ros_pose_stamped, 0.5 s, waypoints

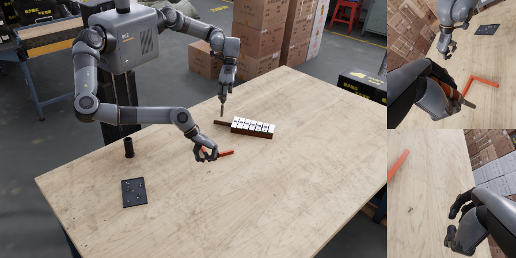R 638 -129 108, 19 -26 -95, 75 66 -3, 3, tips 17 33 108, 25 60 109, 6 44 75, -13 40 66. L 503 151 244, 0 0 -100, -50 87 0, 21, tips 16 -27 123, 25 -65 124, 6 -65 125, -14 -43 56. Base. Camera 1245 -891 991, -53 60 -59, 75 66 -1
right_pose: {position: {x: 0.6376, y: -0.1288, z: 0.1081}, orientation: {x: 0.402, y: 0.901, z: -0.081, w: 0.142}}
right_gripper: {position: 0.0025}
right_thumb: {thumb_x: 0.0171, thumb_y: 0.0330, thumb_z: 0.1076}
right_index: {index_x: 0.0251, index_y: 0.0602, index_z: 0.1090}
right_middle: {middle_x: 0.0056, middle_y: 0.0439, middle_z: 0.0751}
right_ring: {ring_x: -0.0131, ring_y: 0.0404, ring_z: 0.0665}
left_pose: {position: {x: 0.5032, y: 0.1506, z: 0.2444}, orientation: {x: 0.258, y: -0.966, z: 0.000, w: 0.001}}
left_gripper: {position: 0.0213}
left_thumb: {thumb_x: 0.0160, thumb_y: -0.0271, thumb_z: 0.1234}
left_index: {index_x: 0.0252, index_y: -0.0651, index_z: 0.1238}
left_middle: {middle_x: 0.0056, middle_y: -0.0649, middle_z: 0.1247}
left_ring: {ring_x: -0.0135, ring_y: -0.0426, ring_z: 0.0565}
base: {forward: 0.0000, left: 0.0000, turn_left: 0.000}

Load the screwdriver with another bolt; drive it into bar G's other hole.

right_pose: {position: {x: 0.6256, y: -0.1193, z: 0.1079}, orientation: {x: 0.497, y: 0.868, z: -0.004, w: 0.009}}
right_gripper: {position: 0.0026}
right_thumb: {thumb_x: 0.0171, thumb_y: 0.0330, thumb_z: 0.1075}
right_index: {index_x: 0.0249, index_y: 0.0603, index_z: 0.1089}
right_middle: {middle_x: 0.0056, middle_y: 0.0439, middle_z: 0.0752}
right_ring: {ring_x: -0.0134, ring_y: 0.0407, ring_z: 0.0659}
left_pose: {position: {x: 0.5025, y: 0.1503, z: 0.2449}, orientation: {x: 0.258, y: -0.966, z: 0.000, w: 0.001}}
left_gripper: {position: 0.0058}
left_thumb: {thumb_x: 0.0206, thumb_y: -0.0579, thumb_z: 0.1117}
left_index: {index_x: 0.0252, index_y: -0.0511, index_z: 0.1196}
left_middle: {middle_x: 0.0056, middle_y: -0.0480, middle_z: 0.1168}
left_ring: {ring_x: -0.0134, ring_y: -0.0423, ring_z: 0.0568}
base: {forward: 0.0000, left: 0.0000, turn_left: -0.001}
